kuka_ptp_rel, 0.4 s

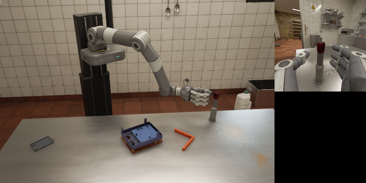R joints -17 82 21 88 12 -90 99, 718 449 179, 83 56 3, 56 -83 0, 71, tips 0 -48 176, 30 46 178, 0 46 178, -30 46 178. Torso joints 876. Base. Camera 1544 -600 883, -75 47 -47, 53 84 -2

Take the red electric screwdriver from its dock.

PTP_REL {A1 -1.97, A2 1.63, A3 -0.88, A4 -6.92, A5 -1.38, A6 5.70, A7 -0.56}
GRIP(46.1)
SET_thumb({thumb_x 0.0, thumb_y 18.8, thumb_z -3.0})
SET_index({index_x 0.0, index_y -10.1, index_z -0.9})
SET_middle({middle_x 0.0, middle_y -10.4, middle_z -0.9})
SET_ring({ring_x 0.0, ring_y -10.5, ring_z -0.9})
